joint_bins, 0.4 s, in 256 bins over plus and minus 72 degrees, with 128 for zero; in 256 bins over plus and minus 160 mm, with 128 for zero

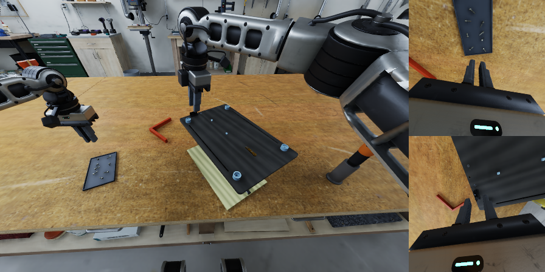R joints 105 4 -94 59 -78 90 -59, 533 17 218, 8 6 -100, -91 -41 -9, 27. L joints 94 59 -97 78 -87 88 -161, 498 396 109, 0 0 -100, -2 100 0, 11. Torso joints 326. Base. Head -2 42. Camera 124 -3 446, 74 -3 -67, -3 -100 0

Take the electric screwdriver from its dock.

132 143 127 146 129 135 139 144 128 128 128 128 128 128 128 26 128 128 128 128 128 128
